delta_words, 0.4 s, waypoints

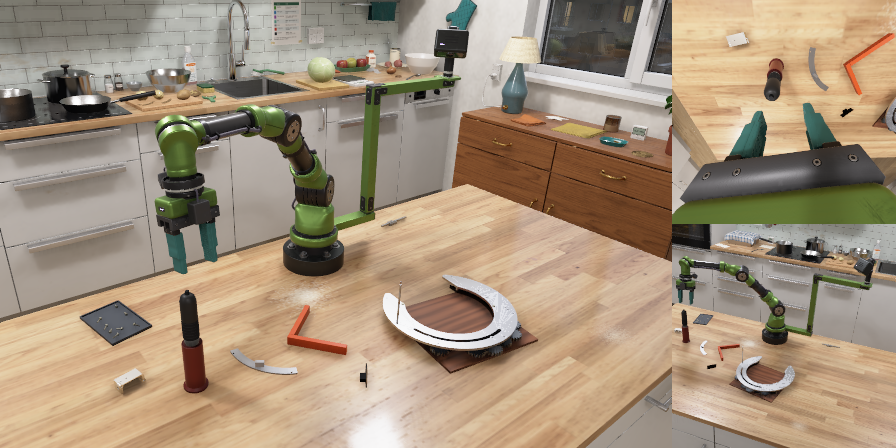R -235 475 859, 9 99 -10, 67 1 74, 52. Camera 747, 1 42 91, 100 -3 0

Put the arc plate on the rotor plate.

R right 51 up 7 away 22 tipaway 2 ccw 23 tipleft 4 close 33
